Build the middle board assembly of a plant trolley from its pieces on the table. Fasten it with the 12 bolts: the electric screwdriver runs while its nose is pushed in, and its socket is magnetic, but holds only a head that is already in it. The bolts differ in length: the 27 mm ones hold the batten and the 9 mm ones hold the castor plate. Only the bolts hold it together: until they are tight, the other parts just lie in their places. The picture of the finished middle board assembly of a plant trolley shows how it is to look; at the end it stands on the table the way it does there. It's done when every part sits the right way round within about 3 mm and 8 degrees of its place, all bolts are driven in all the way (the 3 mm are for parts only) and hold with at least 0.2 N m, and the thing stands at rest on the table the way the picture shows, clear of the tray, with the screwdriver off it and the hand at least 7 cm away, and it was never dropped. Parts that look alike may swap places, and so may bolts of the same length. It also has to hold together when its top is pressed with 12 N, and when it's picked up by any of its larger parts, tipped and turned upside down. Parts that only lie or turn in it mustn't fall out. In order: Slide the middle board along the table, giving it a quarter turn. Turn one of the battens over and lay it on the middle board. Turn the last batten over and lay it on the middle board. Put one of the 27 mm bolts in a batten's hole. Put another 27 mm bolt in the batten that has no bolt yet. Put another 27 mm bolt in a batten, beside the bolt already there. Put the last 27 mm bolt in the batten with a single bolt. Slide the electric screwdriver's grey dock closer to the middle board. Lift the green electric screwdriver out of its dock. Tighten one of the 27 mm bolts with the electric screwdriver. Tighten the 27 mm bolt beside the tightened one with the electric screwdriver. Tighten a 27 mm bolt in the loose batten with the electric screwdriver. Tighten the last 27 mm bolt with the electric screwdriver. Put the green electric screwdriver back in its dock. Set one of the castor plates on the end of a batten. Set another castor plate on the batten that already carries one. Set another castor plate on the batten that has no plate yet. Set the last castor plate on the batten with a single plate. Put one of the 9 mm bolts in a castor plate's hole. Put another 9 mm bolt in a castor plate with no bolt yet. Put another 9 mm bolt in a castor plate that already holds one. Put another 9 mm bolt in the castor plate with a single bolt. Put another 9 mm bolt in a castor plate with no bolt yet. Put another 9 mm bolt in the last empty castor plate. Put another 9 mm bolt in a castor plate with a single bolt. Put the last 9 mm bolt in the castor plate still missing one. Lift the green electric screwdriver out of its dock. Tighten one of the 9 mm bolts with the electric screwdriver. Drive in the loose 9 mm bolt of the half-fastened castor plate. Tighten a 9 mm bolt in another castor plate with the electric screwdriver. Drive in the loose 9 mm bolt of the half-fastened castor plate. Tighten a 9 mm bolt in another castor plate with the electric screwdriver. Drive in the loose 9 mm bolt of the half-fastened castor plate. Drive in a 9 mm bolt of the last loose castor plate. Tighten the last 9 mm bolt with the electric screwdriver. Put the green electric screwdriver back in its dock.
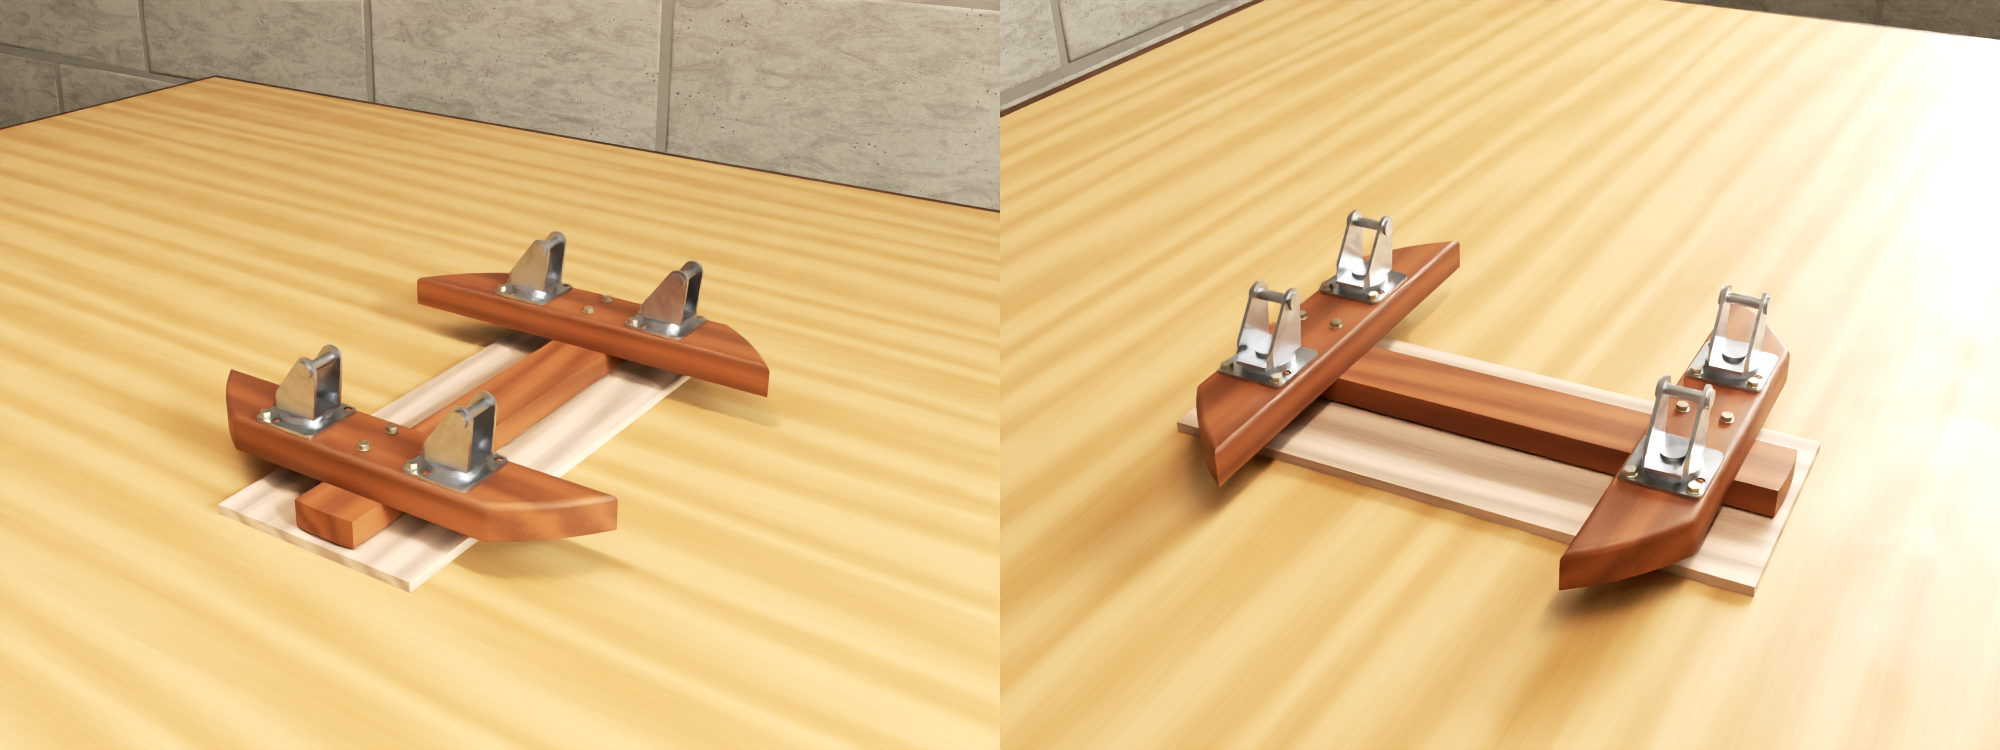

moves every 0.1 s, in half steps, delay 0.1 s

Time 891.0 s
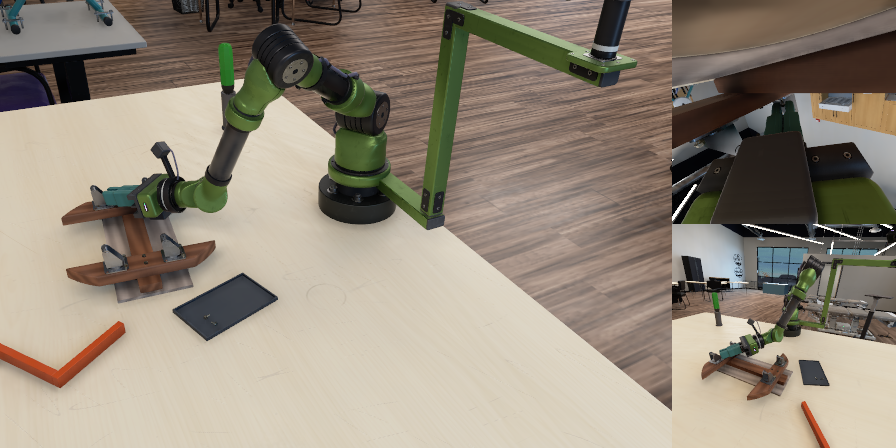C532 R393651510407521529470499405006e482571481

R501494496494500500500
R500496497486500504500
R500502500486500504500
R499504502
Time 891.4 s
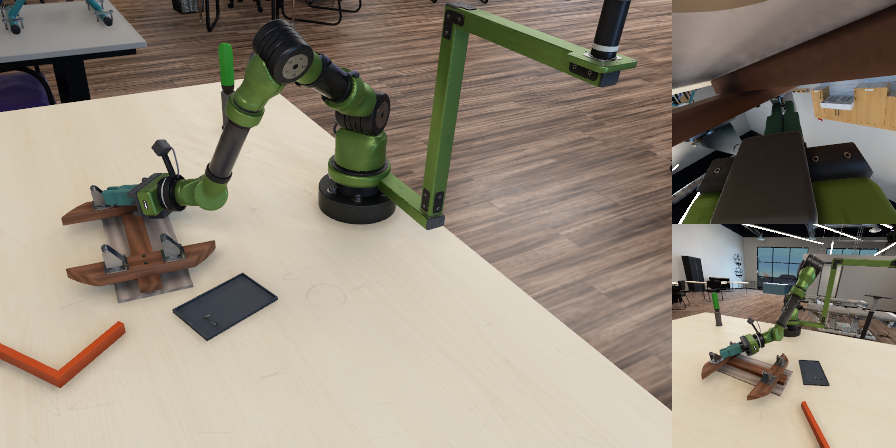C532 R393651509406522527471493405006e482569482

R499504502499500502500
hold
R502502501
R503502503
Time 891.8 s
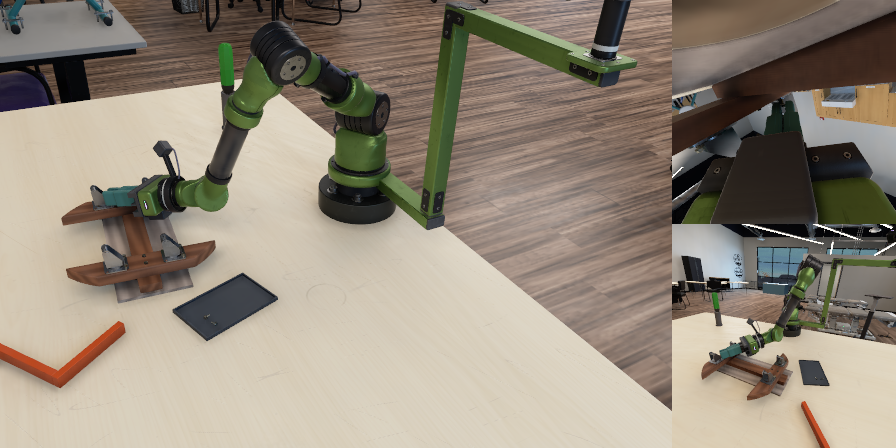C532 R393652510406522527471491405006e481570483

hold
hold
hold
R502502501
